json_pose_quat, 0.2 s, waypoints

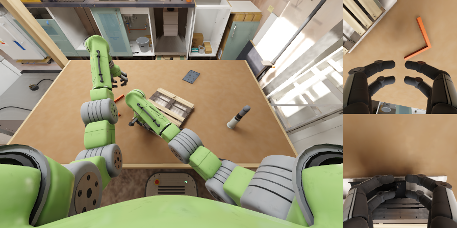R 445 167 777, -3 0 -100, 56 83 -1, 20, tips 18 -18 131, 18 18 131, -18 18 131, -18 -18 131. L 653 327 925, 12 2 -99, -28 96 -2, 17, tips 18 17 131, 18 -17 131, -18 -17 131, -18 17 131. Base. Head 0 58. Camera 103 2 1456, 53 0 -85, 0 -100 0
{"right": {"position": [0.445, 0.167, 0.777], "rotation": [0.015, -0.291, -0.957, 0.003], "gripper": 0.020, "thumb": [0.018, -0.018, 0.131], "index": [0.018, 0.018, 0.131], "middle": [-0.018, 0.018, 0.131], "ring": [-0.018, -0.018, 0.131]}, "left": {"position": [0.653, 0.327, 0.925], "rotation": [0.061, -0.144, 0.988, 0.001], "gripper": 0.017, "thumb": [0.018, 0.017, 0.131], "index": [0.018, -0.017, 0.131], "middle": [-0.018, -0.017, 0.131], "ring": [-0.018, 0.017, 0.131]}, "base": [0.000, 0.000, 0.000], "head": [0.000, 1.011]}

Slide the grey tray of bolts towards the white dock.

{"left": {"gripper": 0.018}, "base": [0.000, 0.000, 0.001]}
